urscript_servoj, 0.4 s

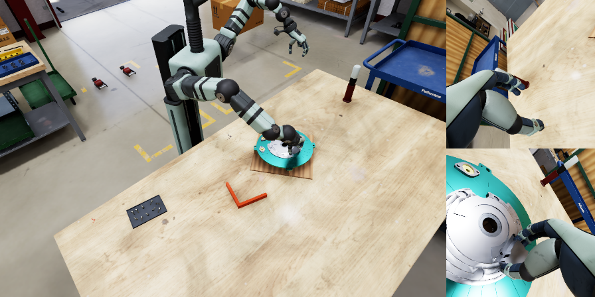R joints 113 11 0 62 -43 -37 -54, 608 -152 65, 2 0 -100, 28 96 1, 37, tips 13 13 104, 20 62 105, 5 63 104, -9 36 46. L joints 164 56 45 117 70 -12 -36, 456 302 281, 0 0 -100, -100 -1 0, 55, tips 13 -5 105, 20 -73 105, 6 -73 105, -9 -34 55. Torso joints 629. Base. Camera 776 -1027 983, -36 59 -72, 88 46 -7
servoj([1.9745, 0.1901, -0.0039, 1.0761, -0.7499, -0.6376, -0.9353]) # right
rq_move(139) # right
set_thumb([0.013, 0.013, 0.104]) # right
set_index([0.020, 0.062, 0.105]) # right
set_middle([0.005, 0.063, 0.104]) # right
set_ring([-0.009, 0.036, 0.046]) # right
servoj([2.8660, 0.9858, 0.7861, 2.0367, 1.2249, -0.2079, -0.6198]) # left
rq_move(80) # left
set_thumb([0.013, -0.005, 0.105]) # left
set_index([0.020, -0.073, 0.105]) # left
set_middle([0.006, -0.073, 0.105]) # left
set_ring([-0.009, -0.034, 0.055]) # left
set_torso([0.629])
set_base([0.000, 0.000, 0.0000])

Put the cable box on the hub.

servoj([1.9774, 0.1871, -0.0072, 1.0864, -0.7495, -0.6312, -0.9377]) # right
set_thumb([0.012, 0.013, 0.104]) # right
set_middle([0.005, 0.063, 0.105]) # right
set_ring([-0.009, 0.036, 0.047]) # right
servoj([2.8668, 0.9860, 0.7863, 2.0368, 1.2255, -0.2086, -0.6201]) # left
rq_move(78) # left
set_thumb([0.013, -0.006, 0.105]) # left
set_index([0.020, -0.074, 0.105]) # left
set_middle([0.005, -0.074, 0.105]) # left
set_base([0.000, 0.000, 0.0005])
